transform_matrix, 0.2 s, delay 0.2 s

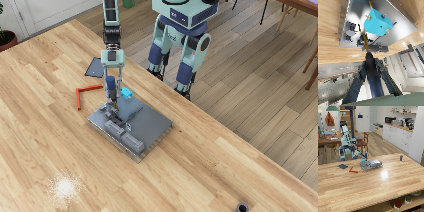R 599 192 919, 58 65 -49, -75 67 0, 29. Base. Camera 1016 913 1765, -45 -48 -75, -72 69 0
matrix: -0.325 -0.746 0.581 0.599 -0.365 0.666 0.650 0.192 -0.872 -0.001 -0.489 0.919; gripper: 0.029
base: 0.000 0.000 0.000

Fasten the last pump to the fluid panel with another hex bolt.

matrix: -0.328 -0.746 0.579 0.598 -0.369 0.666 0.648 0.191 -0.869 -0.001 -0.494 0.954; gripper: 0.000
